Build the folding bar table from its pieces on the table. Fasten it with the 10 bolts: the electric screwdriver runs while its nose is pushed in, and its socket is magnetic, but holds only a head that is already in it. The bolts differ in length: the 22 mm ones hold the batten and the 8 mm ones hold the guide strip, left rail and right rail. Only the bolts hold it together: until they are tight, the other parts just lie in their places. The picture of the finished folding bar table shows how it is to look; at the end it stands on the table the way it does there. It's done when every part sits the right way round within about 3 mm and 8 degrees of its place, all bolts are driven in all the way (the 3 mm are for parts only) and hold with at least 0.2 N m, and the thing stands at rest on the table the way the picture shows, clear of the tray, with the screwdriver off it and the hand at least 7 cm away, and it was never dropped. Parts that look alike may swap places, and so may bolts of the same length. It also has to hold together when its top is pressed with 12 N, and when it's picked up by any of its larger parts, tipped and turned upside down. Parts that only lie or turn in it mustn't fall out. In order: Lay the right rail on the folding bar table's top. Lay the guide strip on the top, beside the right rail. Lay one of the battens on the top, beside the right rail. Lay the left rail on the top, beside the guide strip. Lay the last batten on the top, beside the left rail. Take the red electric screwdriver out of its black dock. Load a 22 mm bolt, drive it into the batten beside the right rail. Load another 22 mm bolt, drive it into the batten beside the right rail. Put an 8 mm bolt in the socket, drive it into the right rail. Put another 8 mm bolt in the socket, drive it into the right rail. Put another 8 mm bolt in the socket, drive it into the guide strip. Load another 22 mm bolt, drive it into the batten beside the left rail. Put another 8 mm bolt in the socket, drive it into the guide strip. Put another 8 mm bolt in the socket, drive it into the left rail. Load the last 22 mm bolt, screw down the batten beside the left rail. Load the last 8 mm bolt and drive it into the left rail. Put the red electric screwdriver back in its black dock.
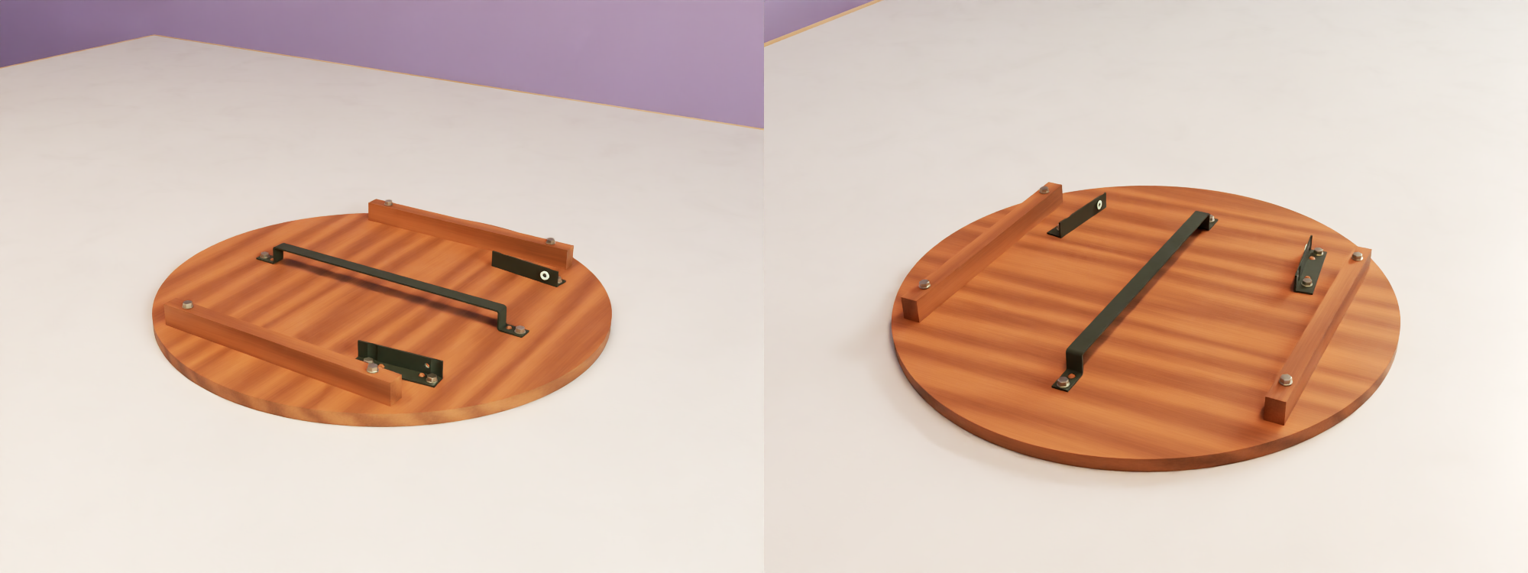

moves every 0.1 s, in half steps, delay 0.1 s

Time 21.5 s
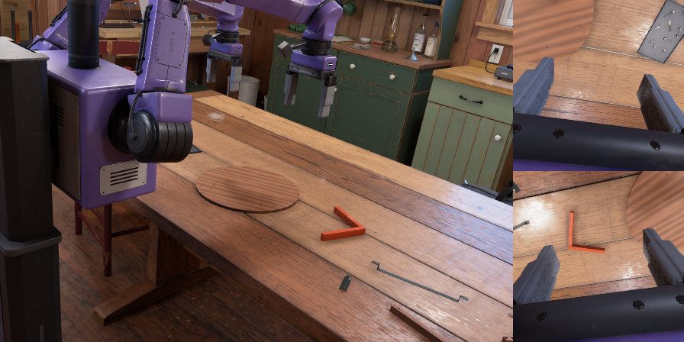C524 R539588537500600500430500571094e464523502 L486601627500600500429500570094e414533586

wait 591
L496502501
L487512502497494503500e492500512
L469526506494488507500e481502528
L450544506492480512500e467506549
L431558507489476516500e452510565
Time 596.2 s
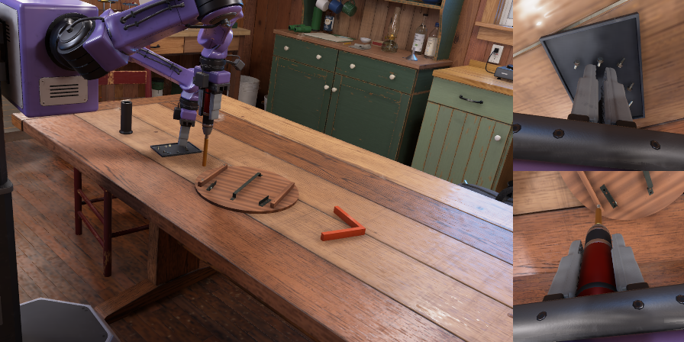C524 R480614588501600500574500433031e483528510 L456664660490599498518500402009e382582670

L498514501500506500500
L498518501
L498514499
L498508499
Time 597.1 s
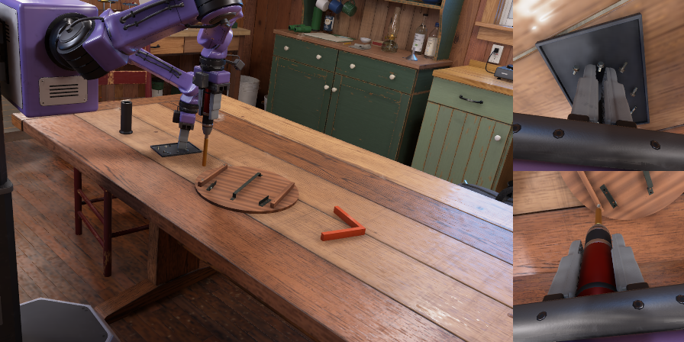C524 R480614588501600500574500433031e483528510 L456666660490599498515500401009e383583669

hold
hold
hold
hold
hold
hold
L499500502
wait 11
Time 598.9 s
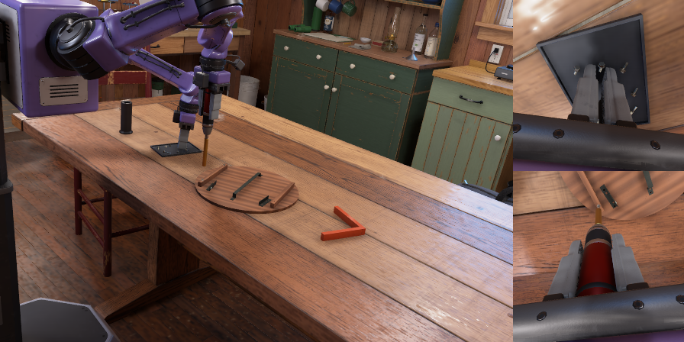C524 R480614588501600500574500433031e483528510 L456666661490599498515500401009e383583669

hold
hold
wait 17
L498500499500500500497
hold
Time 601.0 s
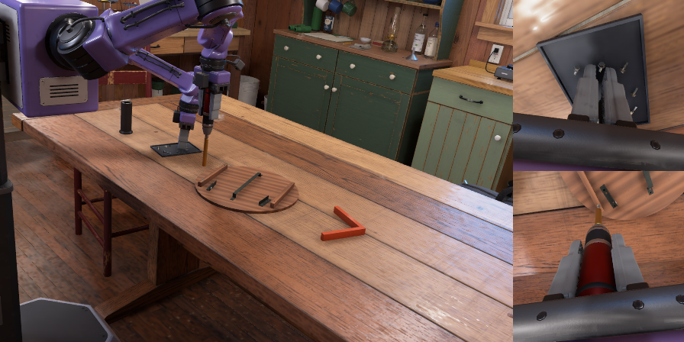C524 R480614588501600500574500433031e483528510 L456666661490599498515500401003e383583669

L500500500500500500497
hold
L500500500
L500500500500500500509
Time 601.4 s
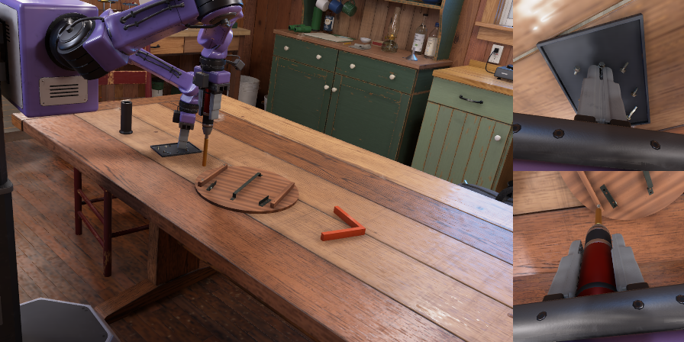C524 R480614588501600500574500433031e483528510 L456666661490599498515500401002e383583669

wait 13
L498500499500500500505
hold
hold
hold
hold
hold
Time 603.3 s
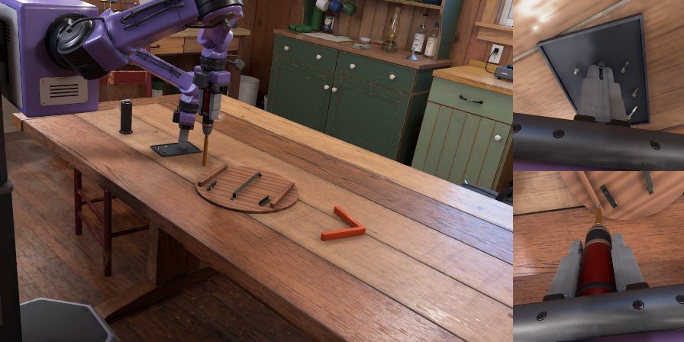C524 R480614588501600500574500433031e483528510 L455666661490599498515500401002e383583669

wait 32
R498496501 L500496500
R492490514 L500476500500498500500
R484478533 L499454498500492500500
R476466555500498500500 L500450492496470501500e493478510
R466458573 L502464486491444502500
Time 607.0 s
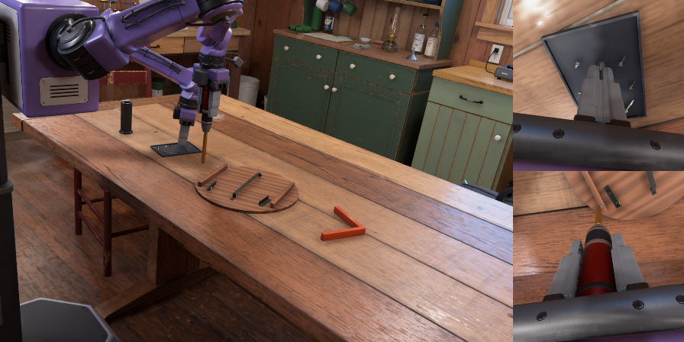C524 R478611593500600500574500433031e482526515 L456661660490599497521500402002e382580671

R460458588502496501500 L505480483487426502500
R456462593 L506490479486418504500
R460472588 L507492477486414506505e497498503
R463480579500498500500 L505492476485414510500
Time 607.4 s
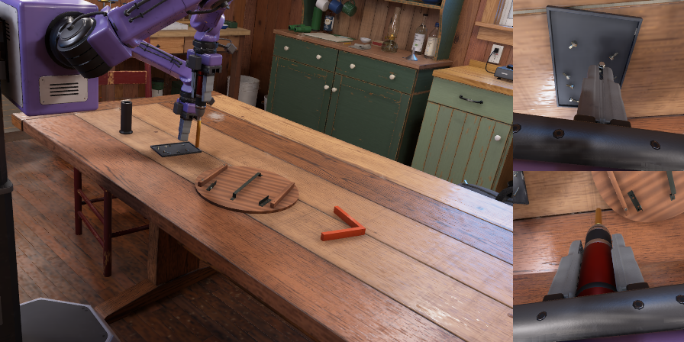C524 R472605608500600500575500434031e479522529 L457658657492599486562494422002e381578671

R469488562 L505492476484414512500
R475492549 L507492477483416514500
R485496529502498499500 L507492477484416518500e499500502
R494498513 L507490477484418520500
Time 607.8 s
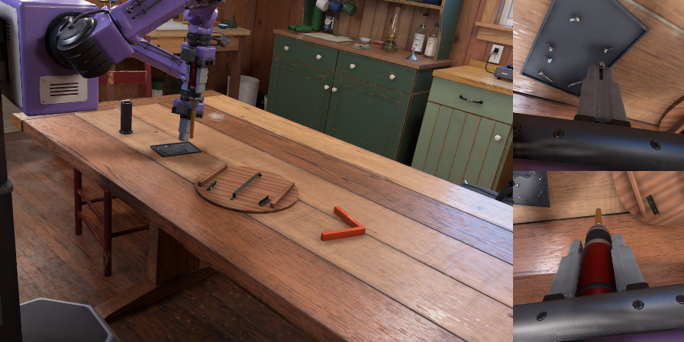C524 R467604617500600500576500435031e476522538 L458657653495596473593495463002e381578672

L506490479483418524500
L506490479481418524500
L506492479480420527500
L506492479479422529500e501504498
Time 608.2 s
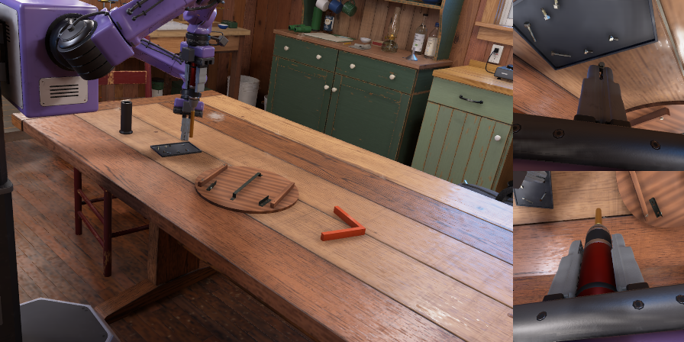C524 R467604617501600501576500435031e476522538 L459655649497592461599507511002e381577672

L506492479480422534500
L507492477479424536500
L507494477479424538500
L509492478478426539500
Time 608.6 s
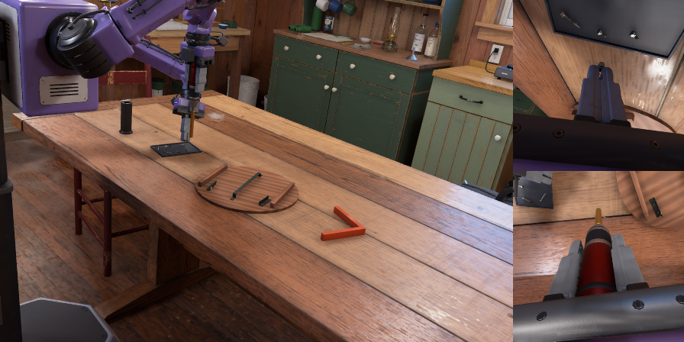C524 R467604617501600501576500435031e476522538 L460654646500586449581530551002e381577672

L508492479477428543500e504506495
L508492479476430545500
L506492479476430547500
L507492477475432549500
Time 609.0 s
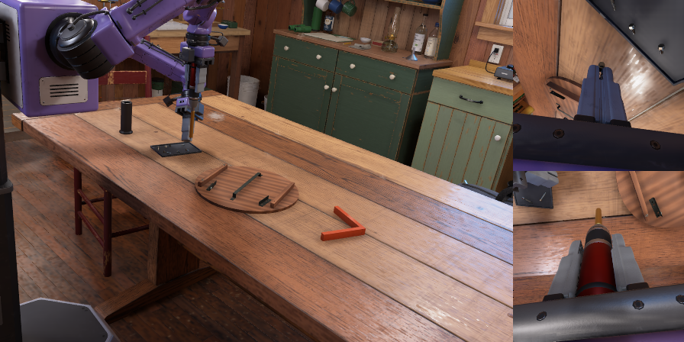C524 R467604617501600501576500435031e476522538 L462653642502579438542555572002e382578671

L506492479475434551500
L506492479474436553500
L506492479474438555500
L506492479473440557500
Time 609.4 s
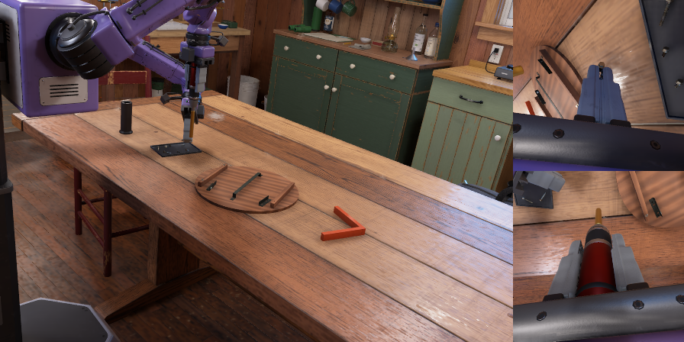C524 R467604617501600501576500435031e476522538 L463652639505570428494572569002e384578670

L506494479473442559500e505516491
L506494479472444561500
L506496479471446562500
L506496479471448564500
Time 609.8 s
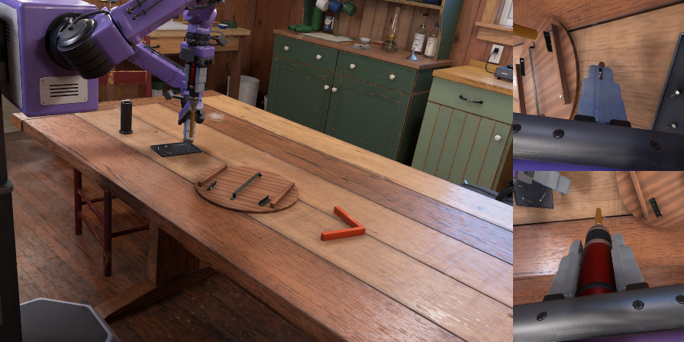C524 R467604617501600501576500435031e476522538 L464651635508559420447571547002e385580668

L504500478471452564500
L506500479470454566500
L506500479470456568500
L506500481469458570500
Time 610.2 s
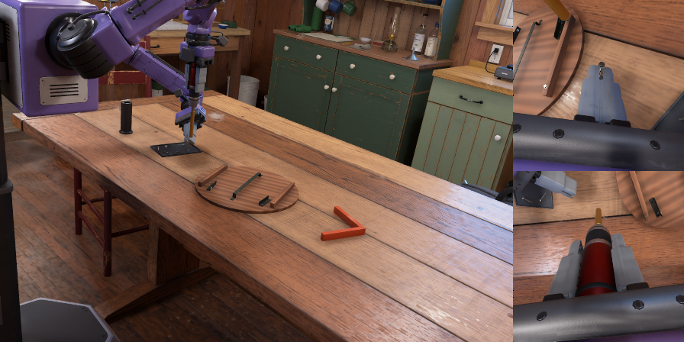C524 R467604617501600501576500435031e476522538 L465651632510548413414548517002e387583665

L506498481469462570500
L507496483470464568500
L508490471475470557500
L508482459481478542500
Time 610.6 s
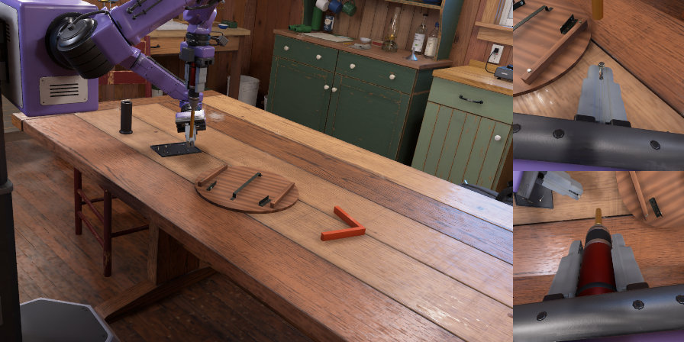C524 R467604617501600501576500435031e476522538 L466650628513537408401511491002e389587662

L508478452489488524500e493492510
L506478458
L504484472
hold
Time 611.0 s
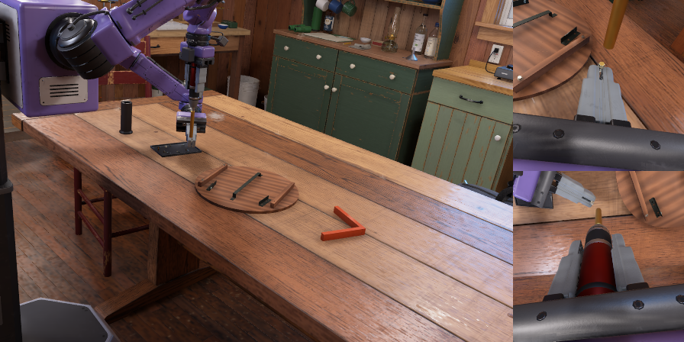C524 R467604617501600501576500435031e476522538 L467647621514534407401500485002e388585664

L502496494500500500500
hold
hold
L498500499
hold
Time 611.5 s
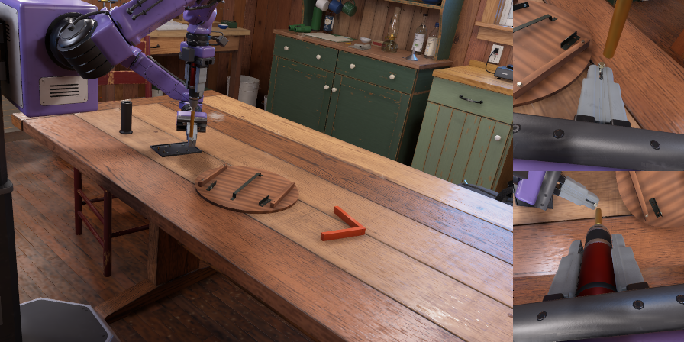C524 R467604617501600501576500435031e476522538 L467647620514534407401499485002e388585664

hold
L500500500
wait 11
R500498500500498500500
R500498500500494500500
hold
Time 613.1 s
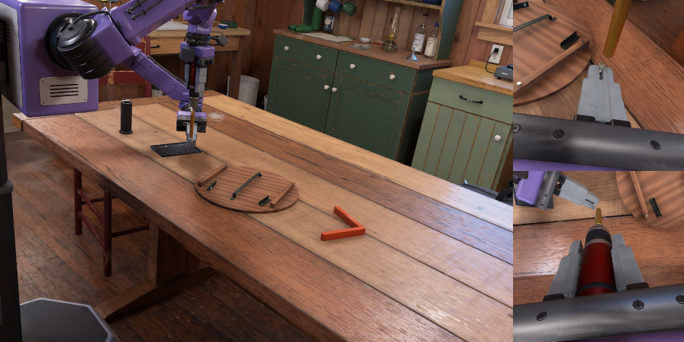C524 R467604618501600500577500436031e476522538 L467647620514534407401499485002e388585664

hold
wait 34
L499498498
L498498493
L497496489
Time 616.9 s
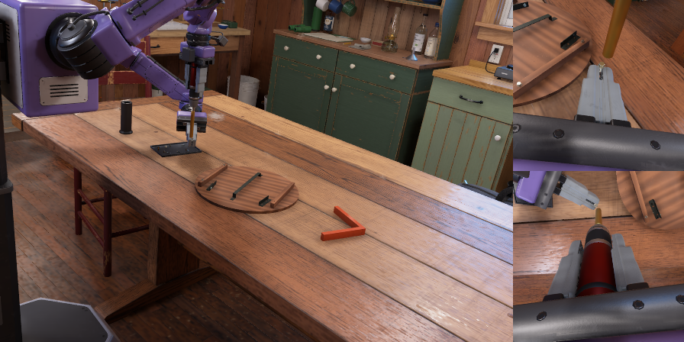C524 R467604618501600501578500437031e476522538 L467646620514534407401499485002e388585664

L496496486
L495496488
L495494494
hold
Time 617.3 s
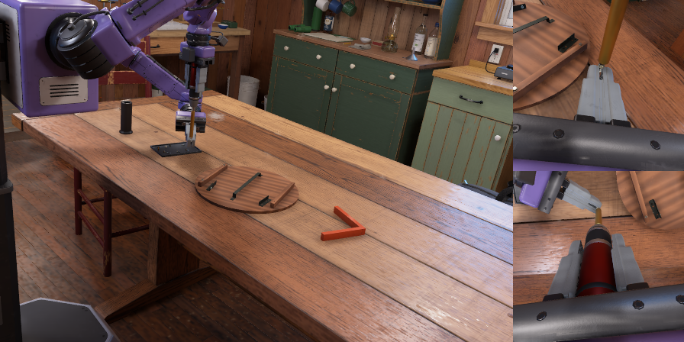C524 R467604618501600501578500437031e476522538 L467646618514534407401499485002e388584665

L500496500
L501496498
hold
L499496498
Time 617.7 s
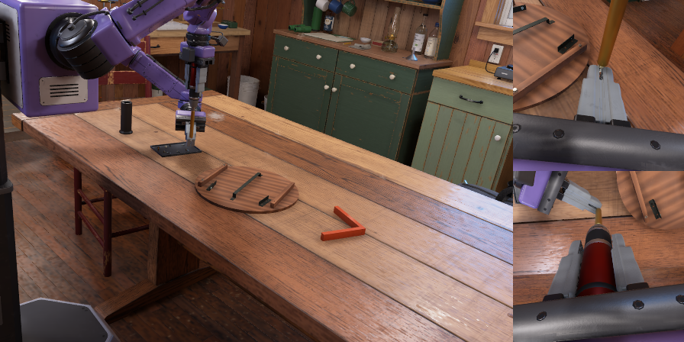C524 R467604618501600500578500437031e476522538 L467645618514534407401499485002e387583665

L498496499
R498498499500498500500
R500498500500496500500
R500496500500494500500
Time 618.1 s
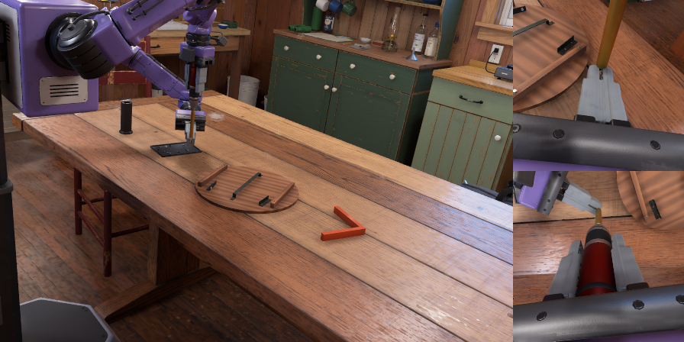C524 R467604618501600501578500438031e476522538 L466645618514534407401499485002e387583665

R500496500500494500500
R500496500500494500500 L500498500
hold
hold
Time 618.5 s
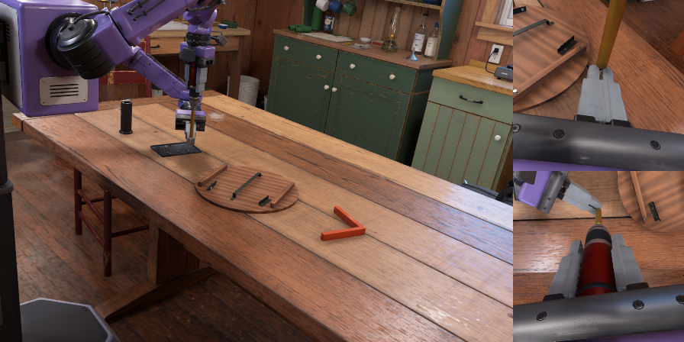C524 R467604618501600501580500441031e476523538 L467645618514534407401499485002e387583665

R498498499
hold
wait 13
L500500500500500500514
L500500500500500500508
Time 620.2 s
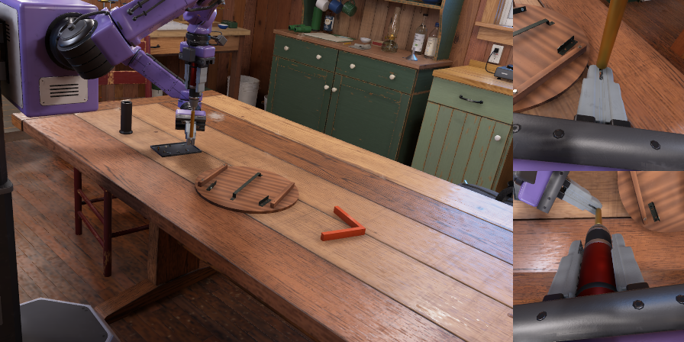C524 R467604618501600501581500441031e476522538 L467645618514534407401499485004e387583665

hold
R500498500
hold
L498500499
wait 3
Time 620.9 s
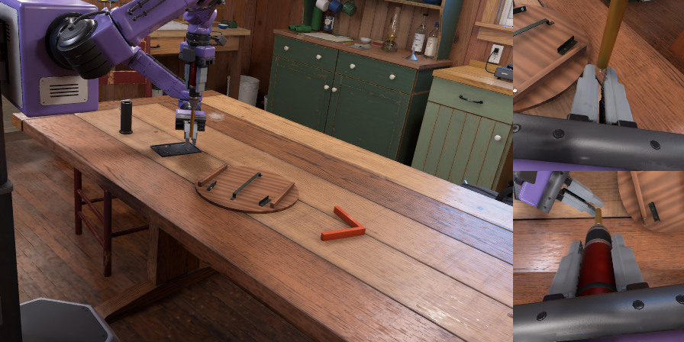C524 R467604618500600501581500441031e476523538 L466645618514534407401499485010e387583665

hold
hold
hold
hold
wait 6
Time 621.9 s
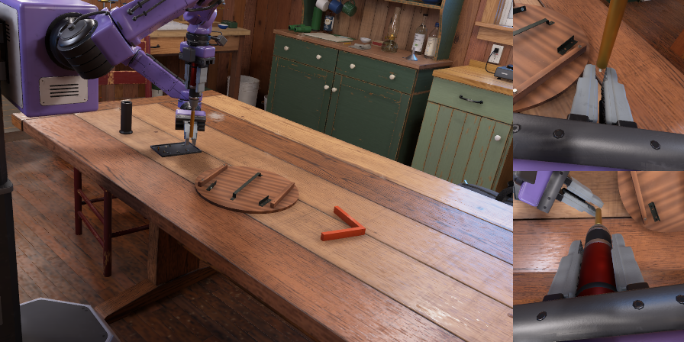C524 R467604618501600501581500441031e476523538 L466645618514534407401499485010e387583665

hold
hold
hold
hold
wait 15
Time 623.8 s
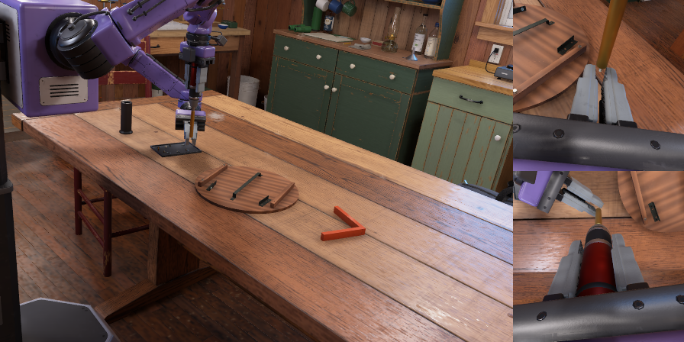C524 R467604618501600501581500441031e476523538 L466645618514534407401499485010e387583665

hold
hold
hold
hold
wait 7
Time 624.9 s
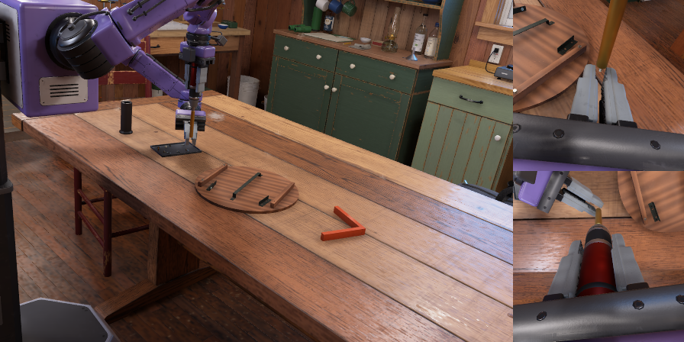C524 R467604618501600501581500441031e476523538 L466645618514534407401499485010e387583665

hold
hold
hold
hold
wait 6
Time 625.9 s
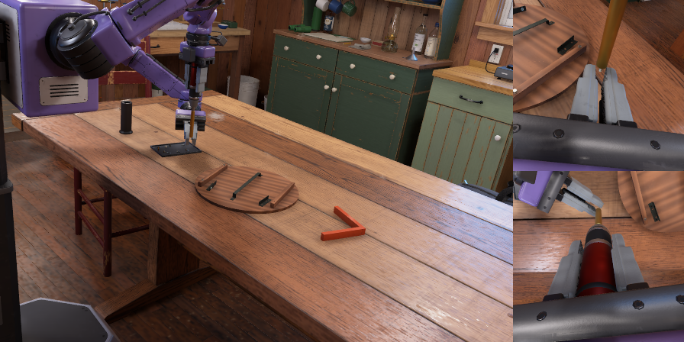C524 R467604618501600501581500441031e476523538 L466645618514534407401499485010e387583665

hold
hold
hold
hold
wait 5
